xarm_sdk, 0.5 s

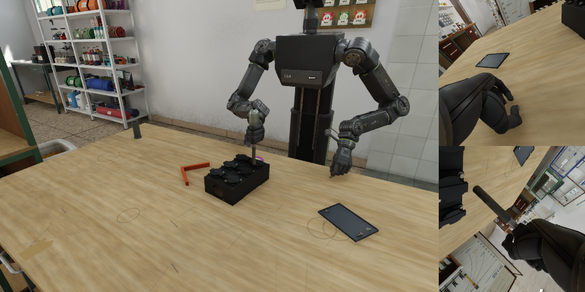R 641 2 217, 96 -26 -12, 23 96 -18, 0, tips 30 53 86, 17 30 59, 5 26 62, -7 23 59, -18 23 58. L 364 243 19, 11 -27 -96, -94 -35 -1, 4, tips 15 -27 91, 15 -51 92, 6 -37 62, -8 -34 55, -18 -33 50. Base. Camera 1338 426 577, -72 -55 -42, -59 81 -5
right.set_servo_cartesian([641.1, 1.6, 217.4, -122.9, 77.5, -137.2])
right.set_gripper_position(0)
right.move_thumb(29.7, 53.4, 85.9)
right.move_index(16.6, 30.2, 58.8)
right.move_middle(4.7, 26.0, 62.4)
right.move_ring(-7.2, 22.7, 59.1)
right.move_little(-17.5, 23.0, 58.4)
left.set_servo_cartesian([364.2, 242.8, 18.6, -179.7, -17.1, -69.5])
left.set_gripper_position(46)
left.move_thumb(14.6, -27.1, 90.8)
left.move_index(15.1, -51.4, 92.0)
left.move_middle(5.7, -36.8, 62.5)
left.move_ring(-8.1, -34.0, 55.5)
left.move_little(-17.9, -33.0, 50.1)
base.move(0.0, 0.0, 0.0)

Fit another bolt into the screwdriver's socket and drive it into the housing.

right.set_servo_cartesian([641.0, 1.6, 217.7, -124.0, 77.4, -138.3])
right.move_thumb(28.8, 55.2, 85.3)
right.move_index(16.6, 37.2, 45.9)
right.move_middle(4.4, 39.7, 49.0)
right.move_ring(-8.7, 37.7, 45.0)
right.move_little(-19.5, 34.0, 36.4)
left.set_servo_cartesian([367.7, 240.6, 21.3, -179.9, -13.4, -112.1])
left.set_gripper_position(45)
left.move_thumb(14.6, -27.2, 90.8)
left.move_index(15.1, -51.3, 92.0)
left.move_middle(5.7, -36.9, 62.6)
left.move_ring(-8.1, -34.1, 55.1)
left.move_little(-17.8, -32.9, 49.6)
